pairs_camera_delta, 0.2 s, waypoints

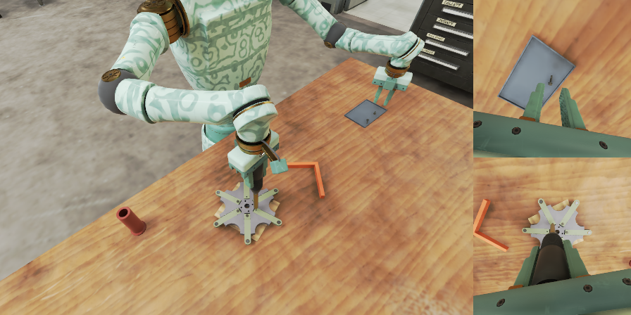R 46 47 593, 9 63 77, -71 59 -39, 35. L 556 -220 940, 7 63 77, 86 35 -37, 25. Base. Camera 712, -7 -61 -79

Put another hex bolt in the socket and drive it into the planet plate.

R: position x=+0 y=-1 z=-1 grip=-10 | L: position x=+1 y=+9 z=+20 rotation rx=+1.2 ry=-1.8 rz=-1.9
